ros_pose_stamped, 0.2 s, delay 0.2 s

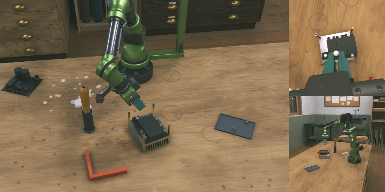R 416 -28 183, -14 49 -86, 95 32 2, 11. Camera 1372 -139 1070, -74 10 -66, 13 99 0
pose: {position: {x: 0.4158, y: -0.0279, z: 0.1833}, orientation: {x: -0.561, y: -0.785, z: -0.163, w: 0.206}}
gripper: {position: 0.0107}

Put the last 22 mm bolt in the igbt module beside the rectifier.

pose: {position: {x: 0.4054, y: -0.0475, z: 0.0994}, orientation: {x: -0.558, y: -0.774, z: -0.177, w: 0.241}}
gripper: {position: 0.0000}
